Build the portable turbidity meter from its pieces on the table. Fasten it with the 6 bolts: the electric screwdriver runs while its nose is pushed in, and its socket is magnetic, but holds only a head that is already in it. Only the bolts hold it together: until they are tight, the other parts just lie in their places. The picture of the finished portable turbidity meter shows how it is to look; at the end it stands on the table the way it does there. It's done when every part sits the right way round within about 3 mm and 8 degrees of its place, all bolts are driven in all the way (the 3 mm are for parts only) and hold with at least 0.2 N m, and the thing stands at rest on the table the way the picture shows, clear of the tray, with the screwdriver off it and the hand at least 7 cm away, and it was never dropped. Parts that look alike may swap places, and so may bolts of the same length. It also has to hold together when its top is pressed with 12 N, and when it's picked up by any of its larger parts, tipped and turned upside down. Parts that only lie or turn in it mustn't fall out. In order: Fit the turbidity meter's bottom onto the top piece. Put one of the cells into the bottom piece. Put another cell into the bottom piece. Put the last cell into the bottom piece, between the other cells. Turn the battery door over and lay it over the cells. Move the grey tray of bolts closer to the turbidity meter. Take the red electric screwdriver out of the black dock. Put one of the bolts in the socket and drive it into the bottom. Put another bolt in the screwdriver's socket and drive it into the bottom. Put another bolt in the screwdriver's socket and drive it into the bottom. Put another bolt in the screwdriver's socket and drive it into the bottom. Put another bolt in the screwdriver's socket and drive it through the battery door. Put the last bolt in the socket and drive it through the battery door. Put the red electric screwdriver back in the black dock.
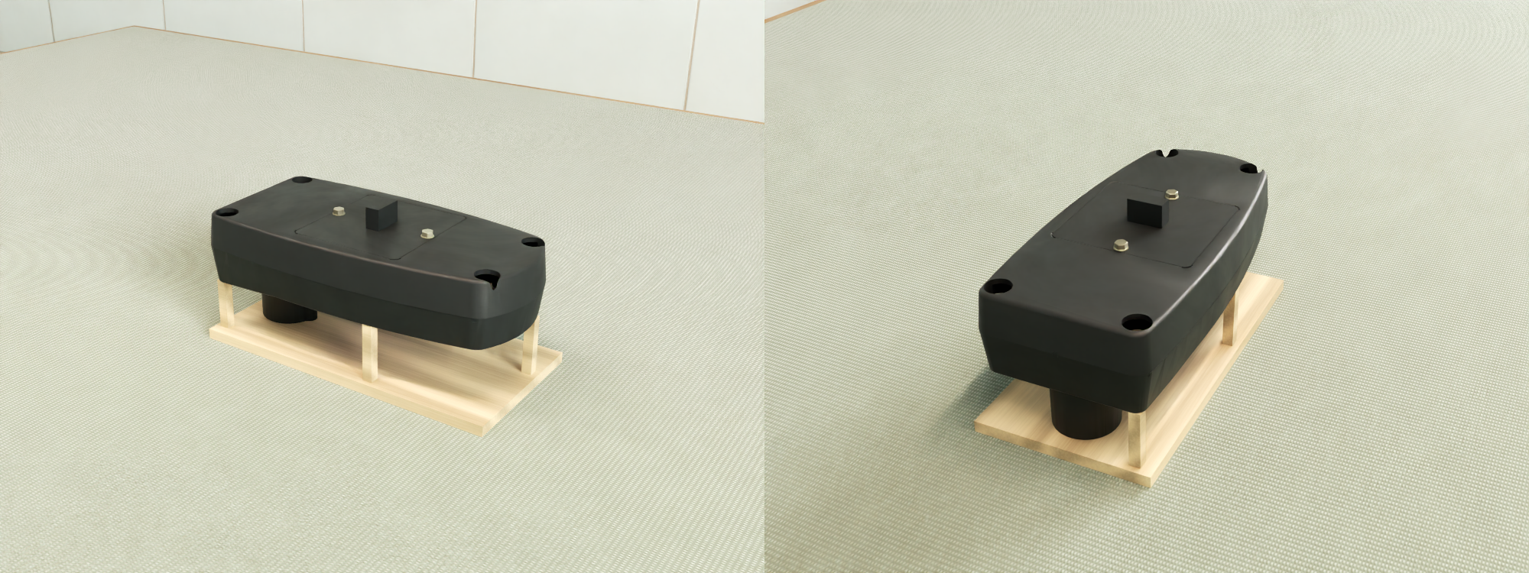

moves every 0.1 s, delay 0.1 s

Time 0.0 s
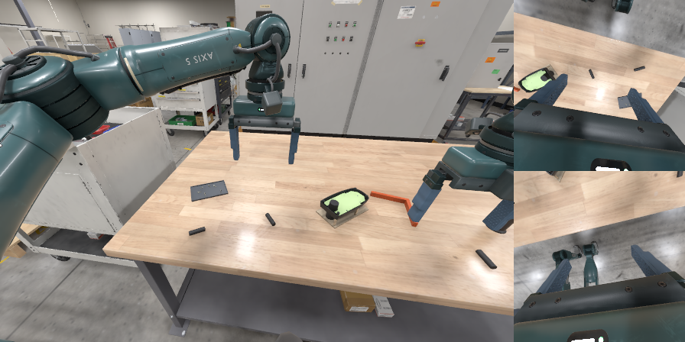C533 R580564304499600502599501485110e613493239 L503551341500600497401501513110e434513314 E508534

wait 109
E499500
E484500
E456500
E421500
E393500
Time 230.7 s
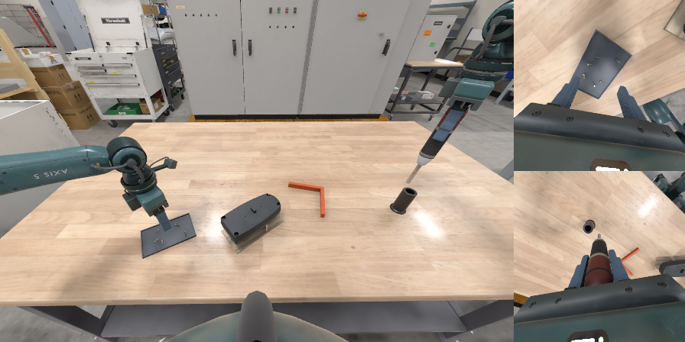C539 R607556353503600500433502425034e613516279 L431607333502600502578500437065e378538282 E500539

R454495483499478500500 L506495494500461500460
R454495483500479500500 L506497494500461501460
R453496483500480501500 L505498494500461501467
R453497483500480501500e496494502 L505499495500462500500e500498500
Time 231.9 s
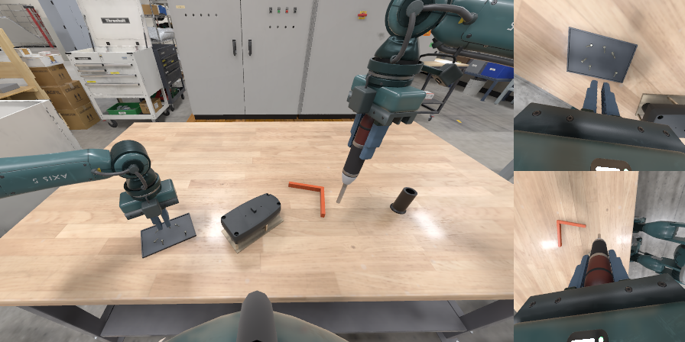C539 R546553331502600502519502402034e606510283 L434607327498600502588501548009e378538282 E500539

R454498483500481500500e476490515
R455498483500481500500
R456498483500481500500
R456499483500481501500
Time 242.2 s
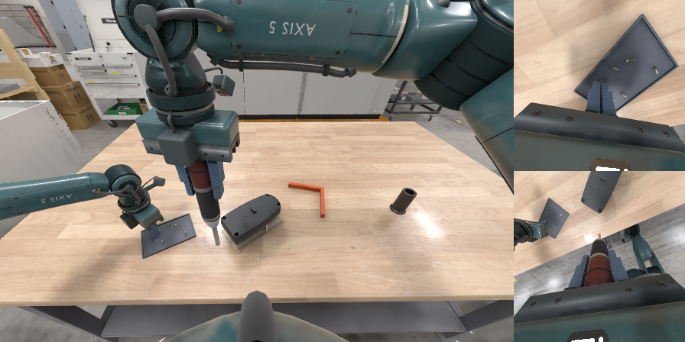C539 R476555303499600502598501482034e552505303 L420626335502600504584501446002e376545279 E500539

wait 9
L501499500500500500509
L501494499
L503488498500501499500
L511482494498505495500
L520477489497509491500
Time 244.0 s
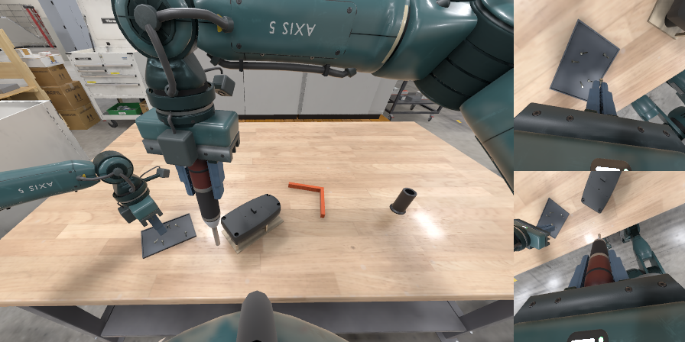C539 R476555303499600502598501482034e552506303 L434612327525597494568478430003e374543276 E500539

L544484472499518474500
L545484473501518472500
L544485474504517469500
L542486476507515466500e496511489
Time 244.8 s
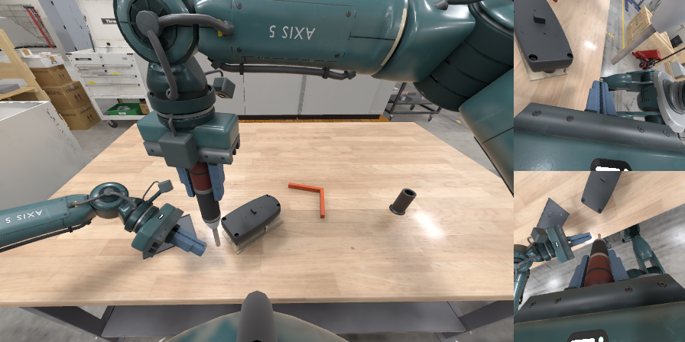C539 R476556303499600502598501482034e552506303 L469599307587545481497465406003e370552267 E500539

L518496498519495470500
L514500502518492475500
L511502504514492483500
L508503503509495490500
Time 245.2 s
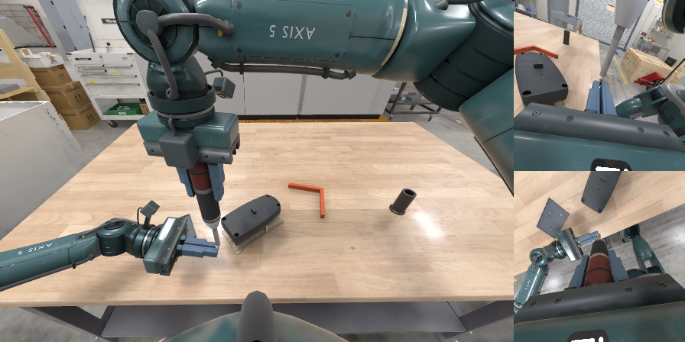C539 R476556303499600502598501482034e553506303 L476598306600509496496492400003e370563261 E500539

L504502501504498496500
L501500500501499499500
hold
hold
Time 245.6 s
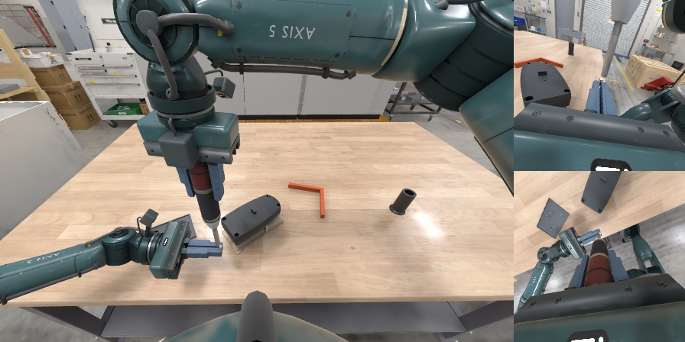C539 R476556303499600502598501482034e552506303 L478598306600503500500497400003e371568259 E500539

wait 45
R502502501
R503505501
R503506501
R501505500
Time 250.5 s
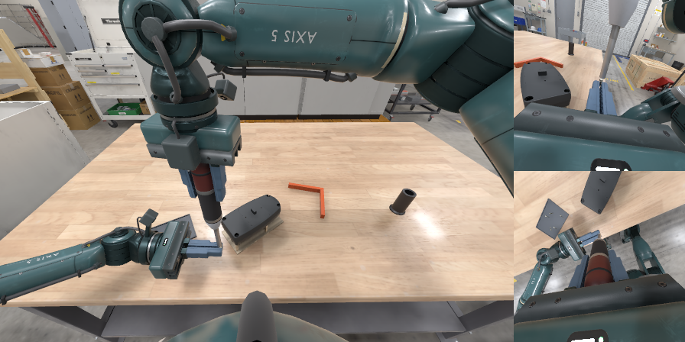C539 R476558304499600502598501482034e553506304 L478598306600503500500497400003e371568259 E500539

R500505500
R500506500
R500505500 L500499500500500499509
L501498500
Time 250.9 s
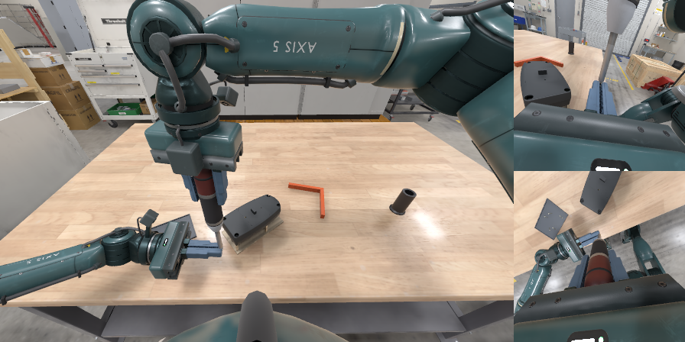C539 R476560304499600502598501482034e554508304 L478599306600504500500497400003e371568259 E500539

R501503499
R500504499
R500504500
hold
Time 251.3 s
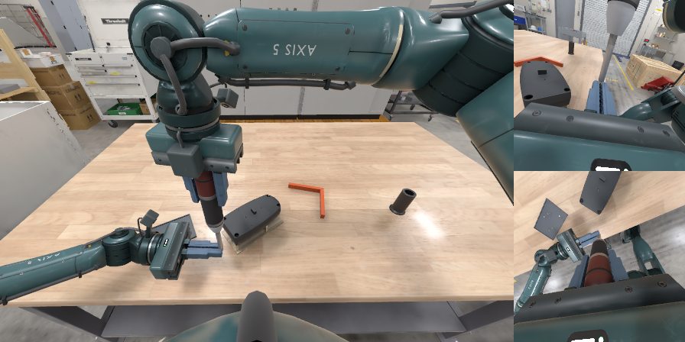C539 R476560304499600502598501482034e554508304 L478599306600503500500497400003e371568259 E500539

hold
hold
hold
hold
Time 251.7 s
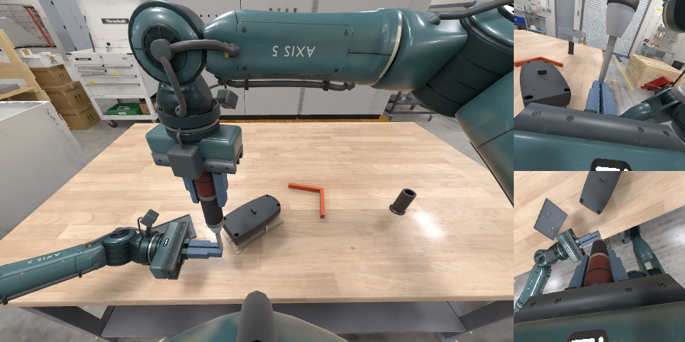C539 R476560304499600502598501482034e553508304 L478599307600503500500497400003e371568259 E500539

Re498523508
R501503500 Le498498501
hold
hold
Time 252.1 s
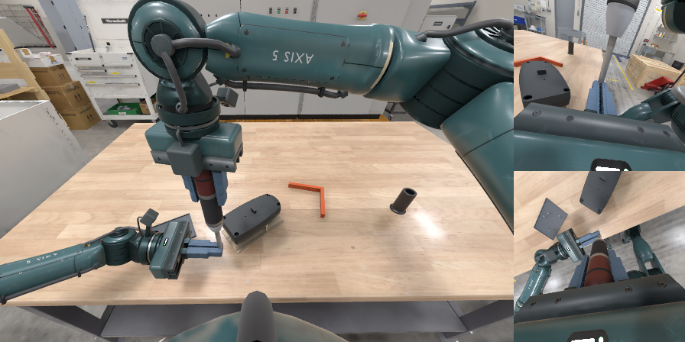C539 R476560304499600502598501482034e553513306 L478598306600504500500497400003e371567260 E500539

hold
hold
L500498500
R500502500 L500498500500500499514
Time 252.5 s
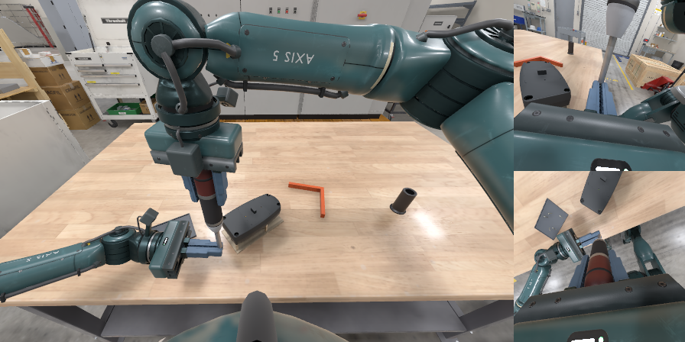C539 R476560304499600503598502482034e553512306 L478598306600503499499497400003e371566260 E500539

R500500499 L500499500500500500509
R500499500
hold
L500499500500500499500
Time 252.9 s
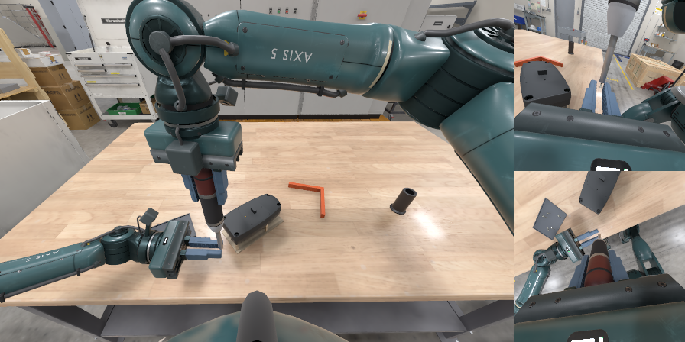C539 R476559304500600502598501482034e553512306 L478598306600504499500497400012e371566260 E500539

hold
R500498500
R500492500
R503487505500498500500 L497500499
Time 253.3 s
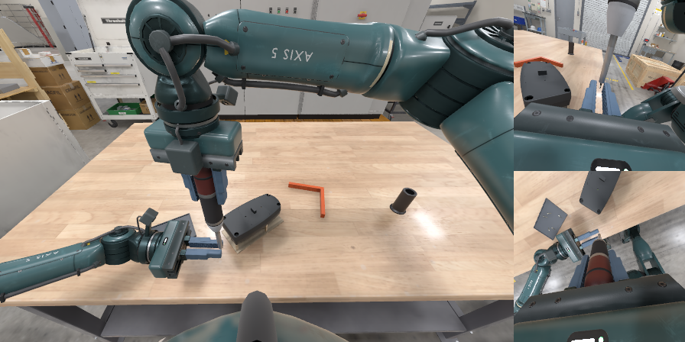C539 R476559304499600502598501482034e553512306 L478598307600503499500498400012e371566260 E500539

R509487516500494500500 L490501500
R515491527500490500500 L489497501499501502500
R520497536500489500500 L497489503496503507500
R522501540500489500500 L511487508493504514500
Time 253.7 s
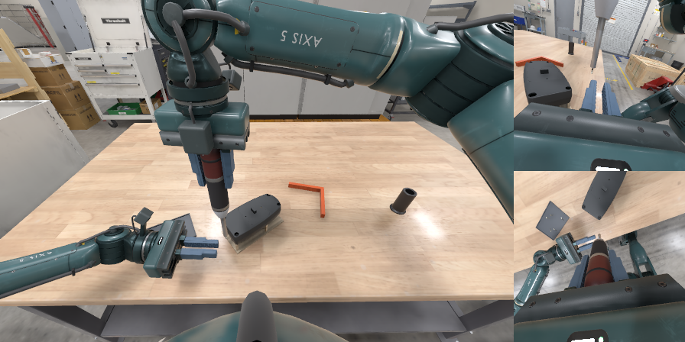C539 R480555310499600502600501491034e556512306 L475597307600504499499497400012e370565259 E500539

R523504541500489500500 L528491515492503520500
R523505541500490500500 L536497522494500524500
R523507541500490500500 L535503531498496526500
R524507542501489500500 L528509538502492525500e530460554
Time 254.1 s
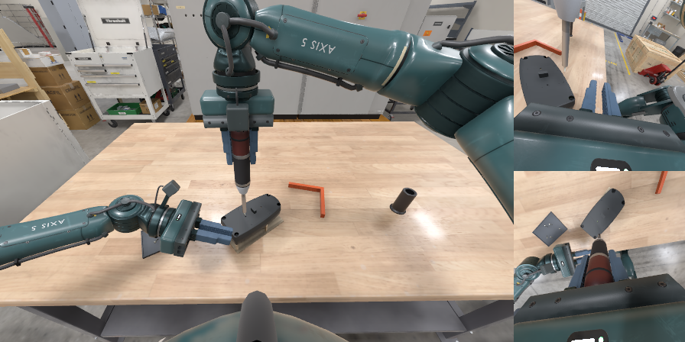C539 R490556327499600501600501507034e562517307 L485593313595530493497487401012e374558273 E500539

R523507543501489500500 L520516542506489522500
R522509541501490500500 L512519537507490516500
R520514536500490499500 L505519524505493509500
R516514528501490499500 L501516513503496505500
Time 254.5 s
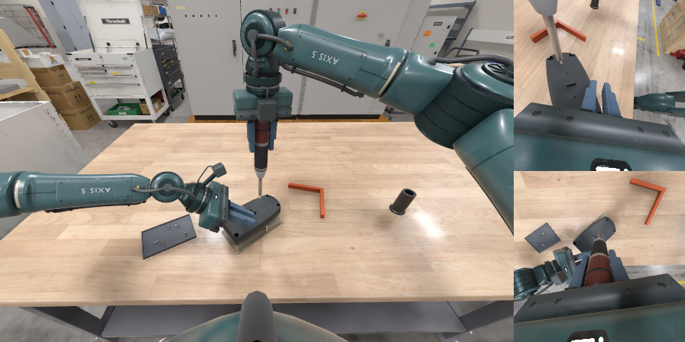C539 R501561345498600501597501523034e564521308 L495600329581558508513495401012e388544293 E500539

R509513516501492500500 L499513505
R504509508 L499510501
R501503503500499500500 L499510499
L500508500
